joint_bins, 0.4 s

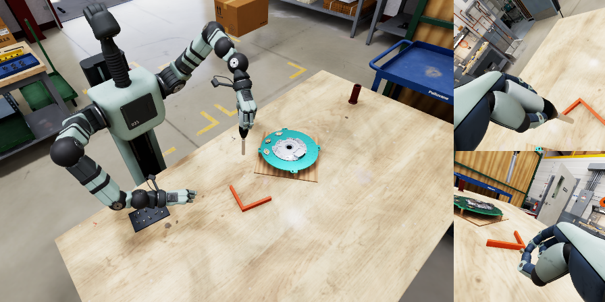R joints 118 21 10 102 -49 2 -42, 522 -41 98, -2 65 -76, 74 51 43, 0, tips 15 35 90, 16 46 91, 6 37 53, -8 36 47. L joints 148 35 49 84 48 -31 -46, 571 191 346, 2 -14 -99, -95 32 -6, 27, tips 13 -19 105, 19 -59 105, 5 -59 105, -9 -36 47. Torso joints 629. Base. Camera 1116 -308 983, -55 42 -72, 66 75 -7

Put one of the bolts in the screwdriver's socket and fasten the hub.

103 127 156 117 124 149 163 0 128 128 128 128 128 128 128 128 128 128 128 128 139 152 139 157 135 130 124 38 128 128 128 128 128 128 128 128 128 128 128 128 128 128 128 128
